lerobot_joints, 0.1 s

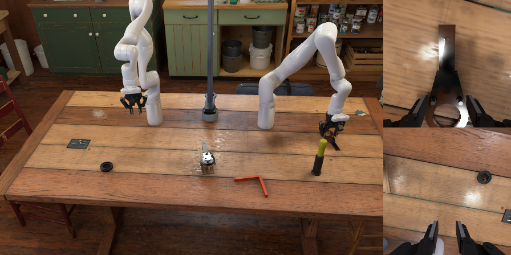R joints 33 1 36 109 -1 70 14, 368 -340 1051, 0 0 -100, 18 -98 0, 29. L joints -52 38 29 124 -39 28 98, 164 673 789, 0 0 -100, 24 -97 0, 62. Camera 1814 136 2060, -79 -11 -60, -11 99 -4
{"right_j1.pos": 32.8, "right_j2.pos": 1.1, "right_j3.pos": 36.1, "right_j4.pos": 108.9, "right_j5.pos": -0.9, "right_j6.pos": 70.3, "right_j7.pos": 14.2, "right_grip.pos": 34, "left_j1.pos": -52.3, "left_j2.pos": 37.6, "left_j3.pos": 29.0, "left_j4.pos": 124.0, "left_j5.pos": -39.4, "left_j6.pos": 27.8, "left_j7.pos": 98.2, "left_grip.pos": 72}

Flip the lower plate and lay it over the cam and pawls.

{"right_j1.pos": 32.8, "right_j2.pos": 1.1, "right_j3.pos": 36.1, "right_j4.pos": 108.9, "right_j5.pos": -0.9, "right_j6.pos": 70.3, "right_j7.pos": 14.2, "right_grip.pos": 34, "left_j1.pos": -52.2, "left_j2.pos": 37.6, "left_j3.pos": 29.0, "left_j4.pos": 124.0, "left_j5.pos": -39.3, "left_j6.pos": 27.8, "left_j7.pos": 98.2, "left_grip.pos": 41}
